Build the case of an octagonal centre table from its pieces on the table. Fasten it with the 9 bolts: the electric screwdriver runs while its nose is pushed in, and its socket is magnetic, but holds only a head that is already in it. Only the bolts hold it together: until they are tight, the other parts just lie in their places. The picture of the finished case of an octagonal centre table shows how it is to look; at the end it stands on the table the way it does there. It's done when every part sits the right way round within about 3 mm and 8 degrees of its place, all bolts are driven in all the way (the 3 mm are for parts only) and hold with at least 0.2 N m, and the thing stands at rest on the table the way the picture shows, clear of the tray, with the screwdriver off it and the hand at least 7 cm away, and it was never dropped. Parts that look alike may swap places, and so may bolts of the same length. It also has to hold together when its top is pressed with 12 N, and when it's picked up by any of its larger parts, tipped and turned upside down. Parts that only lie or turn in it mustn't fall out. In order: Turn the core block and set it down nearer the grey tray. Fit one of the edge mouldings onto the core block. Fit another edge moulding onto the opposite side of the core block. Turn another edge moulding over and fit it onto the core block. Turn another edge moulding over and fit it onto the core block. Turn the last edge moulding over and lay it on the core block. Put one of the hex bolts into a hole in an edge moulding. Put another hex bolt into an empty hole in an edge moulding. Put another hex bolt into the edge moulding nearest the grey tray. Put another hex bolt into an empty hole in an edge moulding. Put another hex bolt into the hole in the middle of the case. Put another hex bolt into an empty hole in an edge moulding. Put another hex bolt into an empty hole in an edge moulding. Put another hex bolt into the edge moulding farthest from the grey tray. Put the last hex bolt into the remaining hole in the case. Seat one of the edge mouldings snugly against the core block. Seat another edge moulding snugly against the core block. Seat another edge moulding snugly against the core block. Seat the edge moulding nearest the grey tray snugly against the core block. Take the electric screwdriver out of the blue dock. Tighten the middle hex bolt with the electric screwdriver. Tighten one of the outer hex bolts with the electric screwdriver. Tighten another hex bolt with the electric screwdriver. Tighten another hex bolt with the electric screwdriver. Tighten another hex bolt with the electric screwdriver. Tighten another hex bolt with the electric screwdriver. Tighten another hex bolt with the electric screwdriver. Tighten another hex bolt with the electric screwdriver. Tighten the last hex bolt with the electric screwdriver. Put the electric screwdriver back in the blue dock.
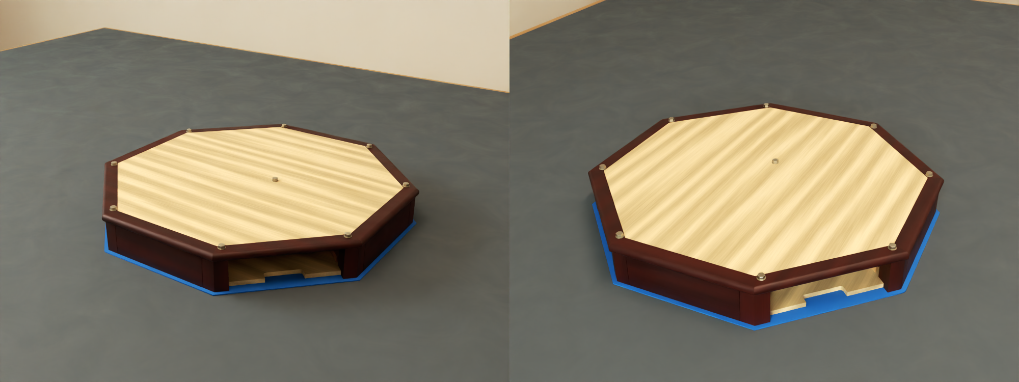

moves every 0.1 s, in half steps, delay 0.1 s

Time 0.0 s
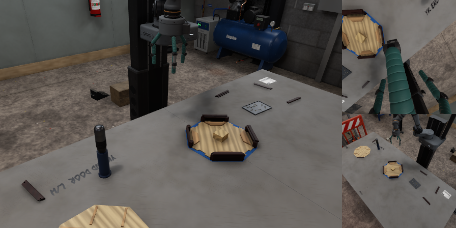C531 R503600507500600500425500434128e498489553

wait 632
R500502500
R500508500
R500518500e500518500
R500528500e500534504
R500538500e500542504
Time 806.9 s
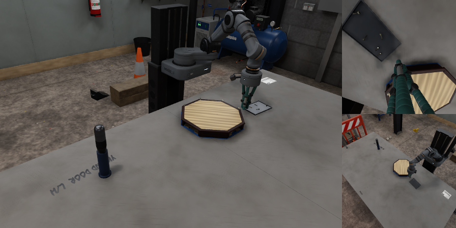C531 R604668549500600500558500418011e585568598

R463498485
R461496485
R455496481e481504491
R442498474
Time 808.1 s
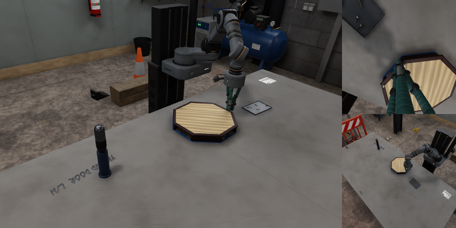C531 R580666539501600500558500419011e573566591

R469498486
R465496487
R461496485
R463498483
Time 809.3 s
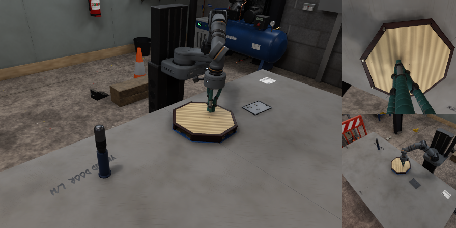C531 R556664529500600501558500418011e560566583

R463498485e481510489
R463498485
R463496485
R463496485
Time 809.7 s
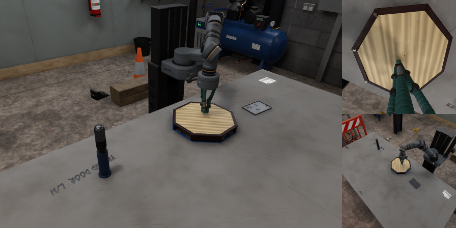C531 R548663526500600501558501418011e556568580

R465496485
R465496485
R463496485
R463498485
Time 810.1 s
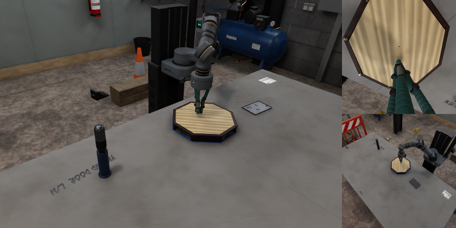C531 R540662522500600501558501418011e551568576

R463498487
R463496485
R463496485
R463496485
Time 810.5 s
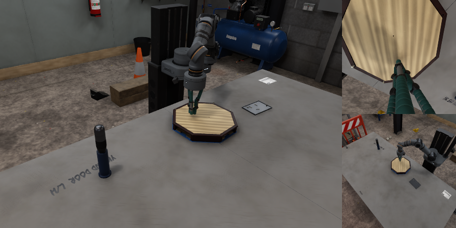C531 R531662519500600501558501418011e546569573

R467494486
R475492490
R506488502
R541484517
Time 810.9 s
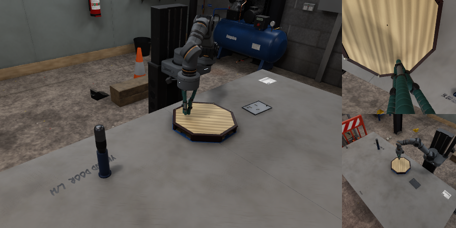C531 R524660516500600501558501418011e542570570

R572488529
R589496536e555488542
R595502539500502502500
R595502541
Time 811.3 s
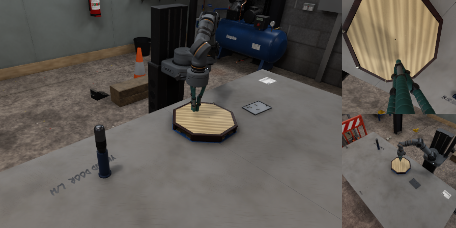C531 R538658522500600500558500418011e551567577

R595504539
R595504537
R595504537
R595502539
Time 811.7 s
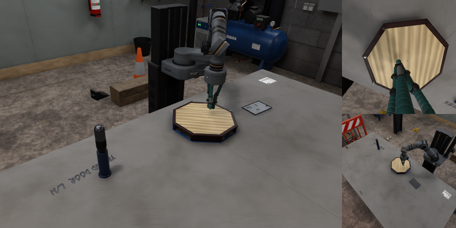C531 R559659530499600500557501418011e562564585

R595502539500502498500
R595502541e545504533
R593502539
R591502537
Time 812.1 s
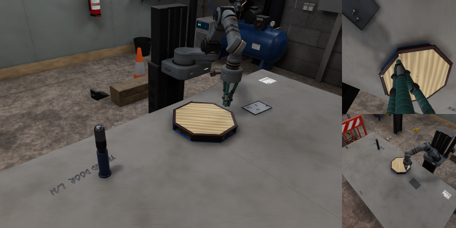C531 R580659539500600500556500417011e573563593

R593500537502500500500
R595500537
R595502537
R595502537
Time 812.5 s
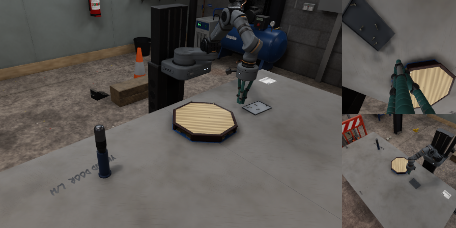C531 R600660547499600501556501417011e582564599

R595502537500502498500
R595504539e546520521
R583510534
R568518527
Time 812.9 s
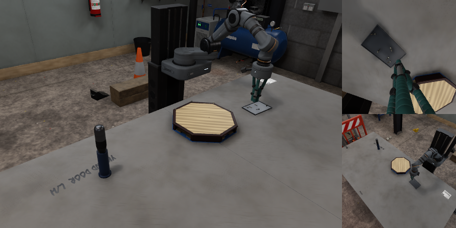C531 R621660555499600500555501417011e593567603

R545528515
R525536510
R510540505
R504538502
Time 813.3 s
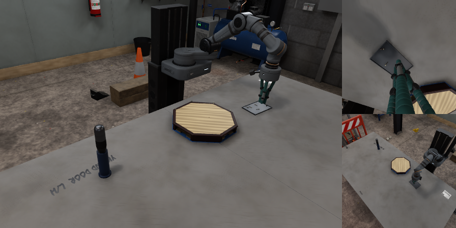C531 R632666560499600501555501417011e599572604

R500526500
hold
R500500500
hold
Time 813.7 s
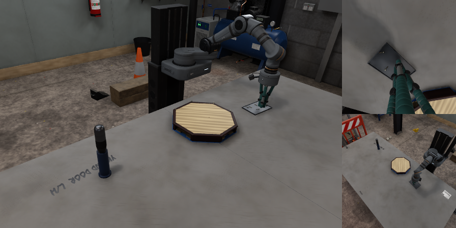C531 R632672560499600501555501417011e600574603

hold
hold
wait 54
R494504500
R486510499
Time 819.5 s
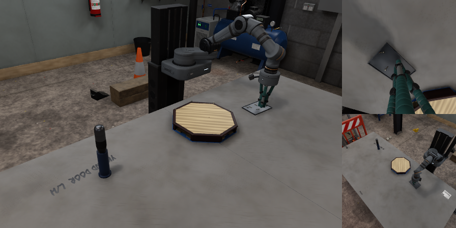C531 R632672560500600500555501417011e600574603

R484516499
R490518499
R496514500
R498510500
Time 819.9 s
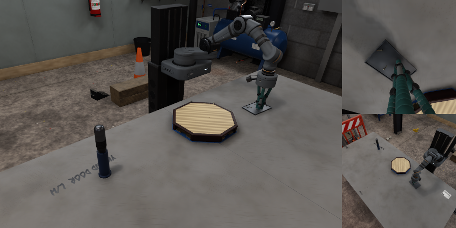C531 R630675560500600500555500417011e599575603

R498512500
R498512500500500502486
hold
hold
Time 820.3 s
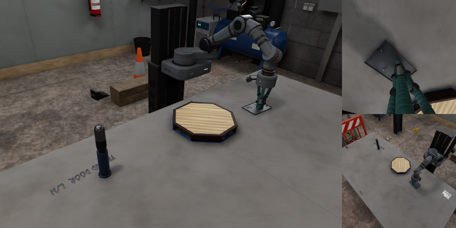C531 R630675560500600500555500417011e599575603

hold
hold
hold
hold
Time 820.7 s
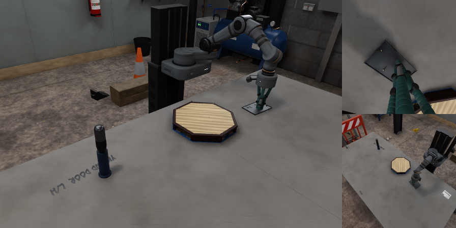C531 R630675559500600500555500417009e599575603

hold
hold
hold
hold
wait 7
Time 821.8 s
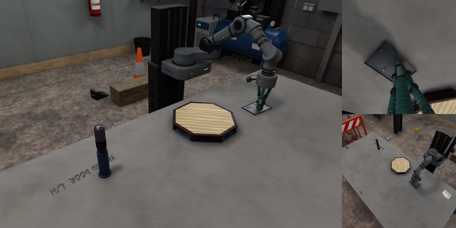C531 R630675560500600500556500417008e599575603

hold
hold
hold
hold
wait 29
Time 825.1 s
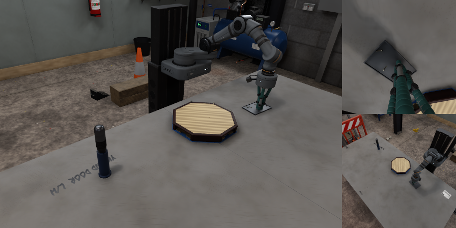C531 R630675560500600500556500417008e599575603

hold
hold
hold
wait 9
R498510500502500500504
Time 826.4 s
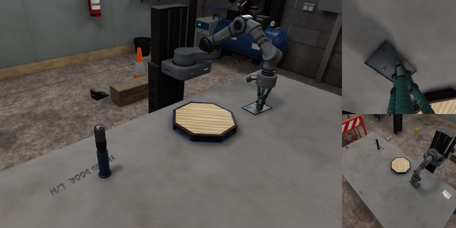C531 R630675559500600500556500417008e599575603

hold
hold
R498510502500500502490
hold
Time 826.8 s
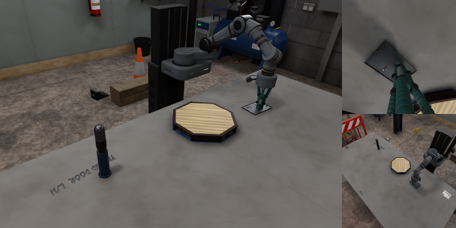C531 R630675559500600500556500417008e599575603

hold
R498510500502500500504
hold
R498510502502500502490
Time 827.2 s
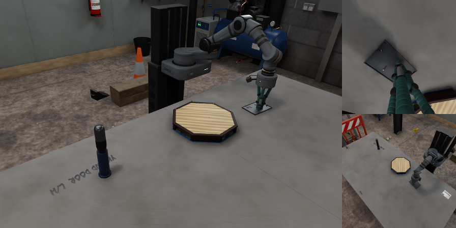C531 R630675559500600500556500417008e599575603

hold
hold
R498510500500500500504
hold
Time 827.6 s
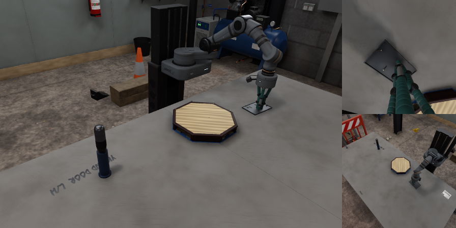C531 R630675560500600500556500417008e599575603

R498510502502500502490
R498510502502500502500
R498510500
R498510500500500500504
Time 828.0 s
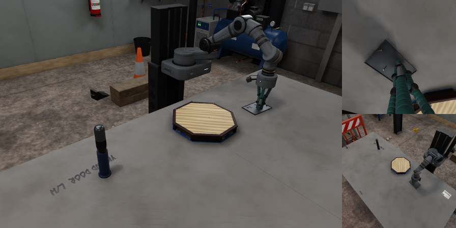C531 R630675560500600500556500417008e599575603

hold
hold
R498510502502500502490
hold
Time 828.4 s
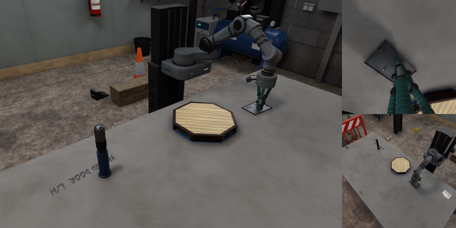C531 R630675559500600500556500417008e599575603

hold
R498510500500500500504
hold
hold
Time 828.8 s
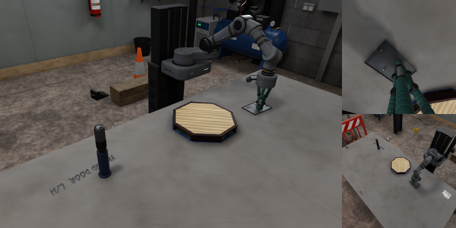C531 R630675559500600500556500417008e599575603

R498510502502502502490
hold
hold
R498510500500500500504
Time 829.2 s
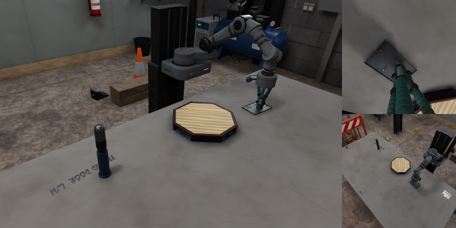C531 R630675560500600500555500417008e599575603

hold
hold
R498510502502500502490
R498510502502500502509
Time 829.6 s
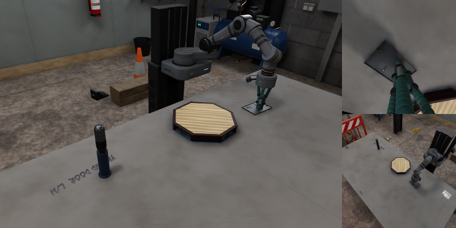C531 R630675559500600499555499417008e599574603

hold
R498510502502500502514
R498510500502500502503
R498506500
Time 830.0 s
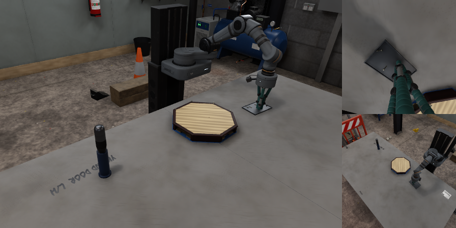C531 R630675560500600500555500417007e599575603

R500496502500500500500
R500480502
R498478500
hold
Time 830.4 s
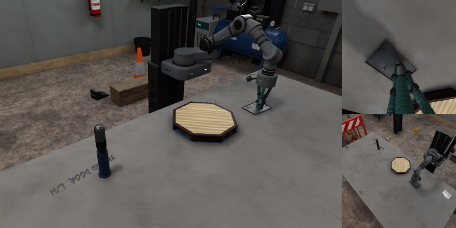C531 R630673560499600500556500417011e599574603

hold
R502500500
hold
hold
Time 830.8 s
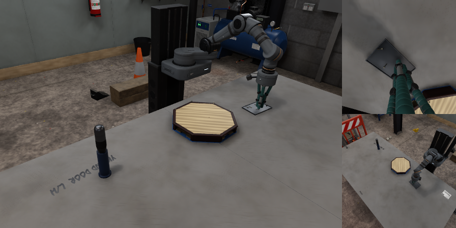C531 R629672560499600500555500417011e599573603

hold
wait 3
R506492502
R512480501
R514488501
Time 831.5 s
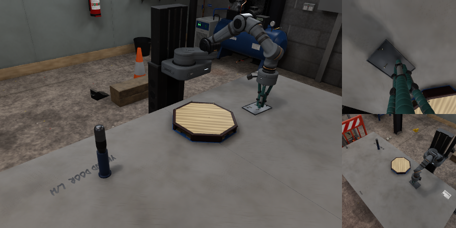C531 R630671560499600500555500417011e599573603

R510510501
R506518502
hold
hold
